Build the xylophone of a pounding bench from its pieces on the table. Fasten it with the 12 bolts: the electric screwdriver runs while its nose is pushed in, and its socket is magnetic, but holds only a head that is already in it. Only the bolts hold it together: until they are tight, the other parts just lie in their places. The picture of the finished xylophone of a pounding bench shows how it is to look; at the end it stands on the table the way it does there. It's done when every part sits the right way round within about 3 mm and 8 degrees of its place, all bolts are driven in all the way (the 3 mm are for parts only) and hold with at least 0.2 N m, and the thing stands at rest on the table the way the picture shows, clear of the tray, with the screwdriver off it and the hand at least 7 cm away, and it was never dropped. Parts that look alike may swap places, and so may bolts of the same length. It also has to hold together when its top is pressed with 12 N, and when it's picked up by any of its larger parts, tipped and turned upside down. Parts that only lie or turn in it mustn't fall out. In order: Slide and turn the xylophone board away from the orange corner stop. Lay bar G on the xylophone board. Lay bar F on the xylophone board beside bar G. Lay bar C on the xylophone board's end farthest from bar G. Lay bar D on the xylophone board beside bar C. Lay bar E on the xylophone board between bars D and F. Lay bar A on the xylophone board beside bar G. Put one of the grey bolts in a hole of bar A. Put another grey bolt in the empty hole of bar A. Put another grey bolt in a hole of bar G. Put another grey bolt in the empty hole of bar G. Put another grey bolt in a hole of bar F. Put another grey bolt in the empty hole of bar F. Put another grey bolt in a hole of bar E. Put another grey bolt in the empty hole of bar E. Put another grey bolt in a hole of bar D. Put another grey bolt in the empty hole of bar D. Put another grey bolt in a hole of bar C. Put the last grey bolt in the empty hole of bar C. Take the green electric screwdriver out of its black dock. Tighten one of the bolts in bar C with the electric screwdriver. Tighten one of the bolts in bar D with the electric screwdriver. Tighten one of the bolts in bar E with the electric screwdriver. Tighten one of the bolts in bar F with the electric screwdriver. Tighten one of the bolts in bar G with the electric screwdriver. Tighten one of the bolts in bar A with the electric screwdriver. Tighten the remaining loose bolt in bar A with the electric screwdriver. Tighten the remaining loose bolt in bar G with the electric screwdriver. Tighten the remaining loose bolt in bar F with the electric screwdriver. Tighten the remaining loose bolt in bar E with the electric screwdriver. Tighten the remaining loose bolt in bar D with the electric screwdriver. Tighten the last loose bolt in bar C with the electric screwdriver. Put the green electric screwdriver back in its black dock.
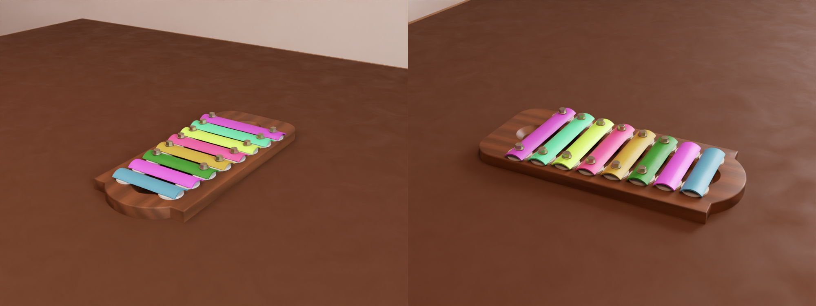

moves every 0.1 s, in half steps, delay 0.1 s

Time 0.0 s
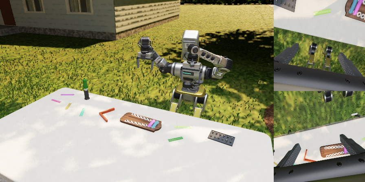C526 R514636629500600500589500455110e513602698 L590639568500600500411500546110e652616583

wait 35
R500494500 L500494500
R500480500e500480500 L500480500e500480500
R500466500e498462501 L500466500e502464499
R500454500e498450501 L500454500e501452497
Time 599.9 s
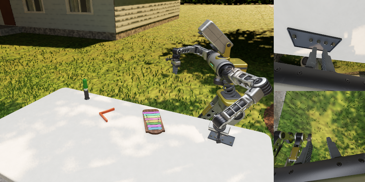C526 R590677710499600500475500597040e649628751 L632702499535575556414501552016e665618494

L554504467505494480500
L533514480501496486500
L516522491500498494500
L506522498
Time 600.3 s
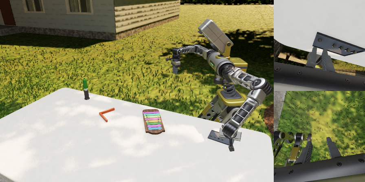C526 R590677710499600500475500597040e649628752 L640704494540570559413509549016e663619493

L502514500
L500508498
hold
L500500500
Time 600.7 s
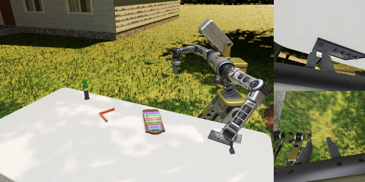C526 R590677710499600500475500597040e649628752 L641707494540570559413509549016e662620493

hold
hold
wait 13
L500506500
L500514500
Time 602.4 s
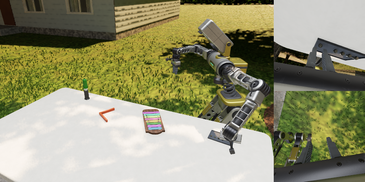C526 R590677710499600500475500597040e649628751 L641707494540570559413509549016e662620493

L500514500
L500510500
L500506500
hold
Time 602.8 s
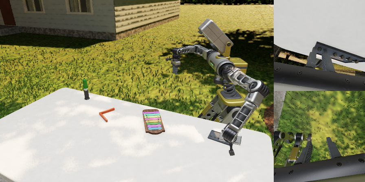C526 R590677710499600500475500597040e649628751 L641710494540570559413509549016e660621493

hold
L500500500500500500497
hold
L498502500500500500497
hold
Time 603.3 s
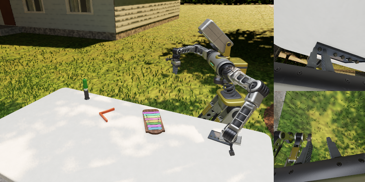C526 R590677710499600500475500597040e649628751 L641710494540570559413509549012e660621493

L500502500500500502497
hold
hold
hold
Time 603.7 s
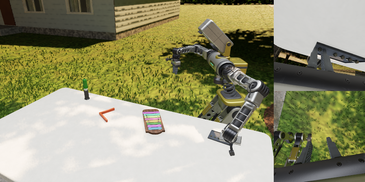C526 R590677710499600500475500597040e649628752 L641710494540570559413509549011e660621493

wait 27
L500496500
L500486500
L498474502
L492468506498500500500
L477474515492500502500
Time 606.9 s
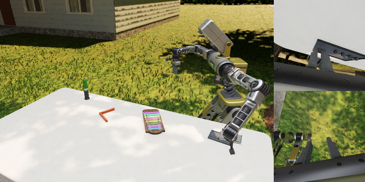C526 R590677710499600500475500597040e649628751 L640706494540571559413509549011e663619494

L456486531486500507500
L439494546481500511500
L427500556477500513500
L421500559475500514500
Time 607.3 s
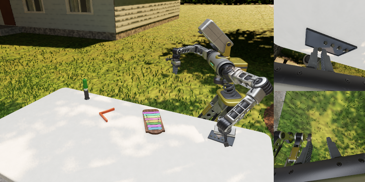C526 R590677710499600500475500597040e649628751 L630703502535580549413509548011e665617494

L419498559475500516500
L419498557475498516500
L419496557475498516500
L419496559475500516500
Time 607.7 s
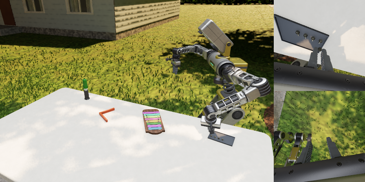C526 R590677710499600500475500597040e649628751 L612703515526591532412509546011e660620493

L419498561475500516500
L419500561475500514500
L417500559475500514500
L417498559473500516500
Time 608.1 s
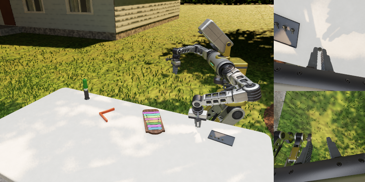C526 R590677710499600500475500597040e649628751 L594702528516598513411508545011e646629494

L417498557473500516500
L417498555475498516500
L415498553475498516500e404540542
L415498551475500516500
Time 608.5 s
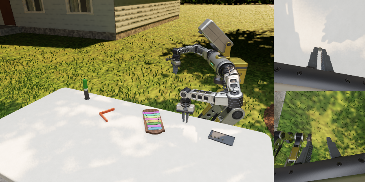C526 R590677710499600500475500597040e649628751 L575702541504600493410506543011e626640501

L417496551473502516500
L419496553473500516500
L417494555475500516500
L415494555475500516500
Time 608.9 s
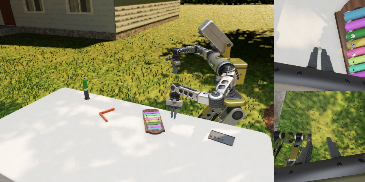C526 R590677710499600500475500597040e649629751 L557701552493596473409505542011e606646515

L417494557473502516500
L427494550477502513500
L442496541481500511500
L463508526488500507500
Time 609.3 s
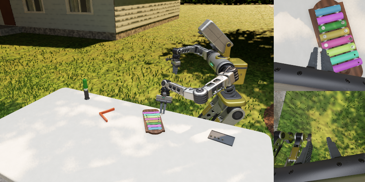C526 R590677710499600500475500597040e649629751 L540699564483588456409503541011e593647534

L483522513494502504500
L494524504
L500518502500500500500
hold
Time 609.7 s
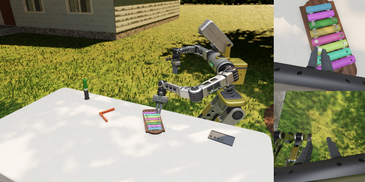C526 R590677710499600500475500597040e649629751 L536703567480586452409502542011e592648537

hold
L500502500
hold
L500500500
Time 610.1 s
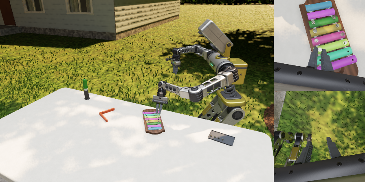C526 R590677710499600500475500597040e649629751 L536704567481586452409502541011e592649537

hold
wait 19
L502502500
hold
L502502500
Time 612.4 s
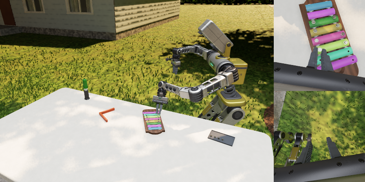C526 R590677710499600500475500597040e649629751 L536704567481586453409502541011e592649537

L502502500
hold
L500502500
L500504502
L500504502
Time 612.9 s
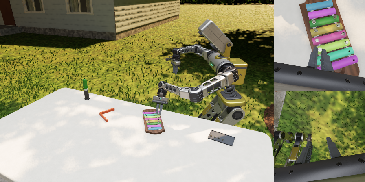C526 R590677710499600500475500597040e649629751 L536705567481586453409502541011e592649537

L500504500
hold
L498504498
L498504498
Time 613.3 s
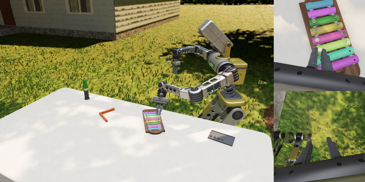C526 R590677710499600500475500597040e649629751 L536705567481586453409502541011e592649537

L500504500
hold
hold
hold
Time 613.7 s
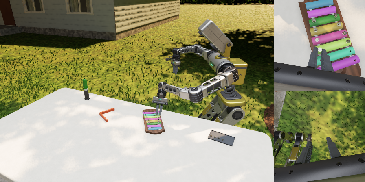C526 R590677710499600500475500597040e649629751 L536706567481586452409502541011e592650538

hold
hold
hold
hold
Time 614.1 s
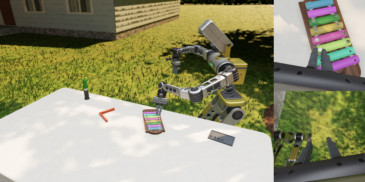C526 R590677710499600500475500597040e649629751 L536706567481586453409502541011e592650538

hold
hold
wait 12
L500500500500500500505
hold
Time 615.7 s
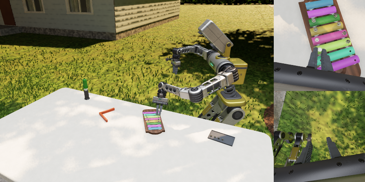C526 R590677710499600500475500597040e649629751 L536706567481586453409502541011e592650538

hold
hold
hold
hold
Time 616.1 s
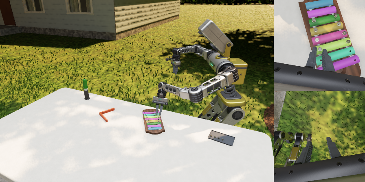C526 R590677710499600500475500597040e649629751 L536706567481586453409502541016e592650538

hold
hold
hold
hold
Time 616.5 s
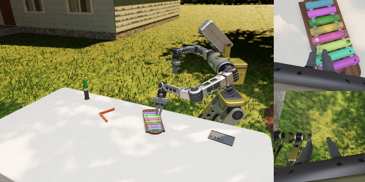C526 R590677710499600500475500597040e649629751 L536706567481586453409502541016e592650538

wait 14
L500498500
L500496500
L500490500
L500484500
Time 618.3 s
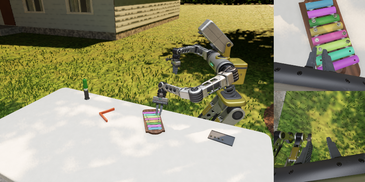C526 R590677710499600500475500597040e649629751 L536705567481586453409502541016e592649537

L502478498
L506472496502500500500
L517474489508500498500
L537488476514500491500
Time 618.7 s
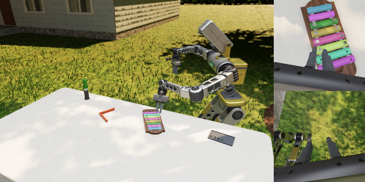C526 R590677710499600500475500597040e649629751 L538699566481587455409502542016e593647534

L556500463519500487500
L575506451525502486500
L585508445529502486500
L585510443529500484500
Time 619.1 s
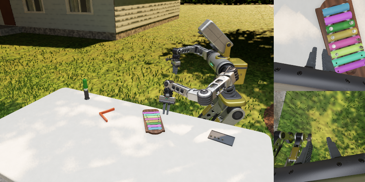C526 R590677710499600500475500597040e649629751 L553700556489595471410503543016e605646516

L581510445529500482500
L583506443529502482500
L585504441529502484500
L581504443531500484500
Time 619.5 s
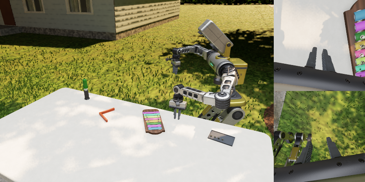C526 R590677710499600500475500597040e649629751 L572701543501600493411504545016e626640501

L579504445531500484500
L577506443529502484500
L579506441529502484500
L581504441529502484500
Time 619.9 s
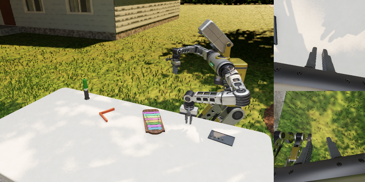C526 R590677710499600500475500597040e649629751 L589703531513598516412504547016e646630494

L583502441529502486500
L579502439529500486500
L581502439529502484500
L585502443529502484500
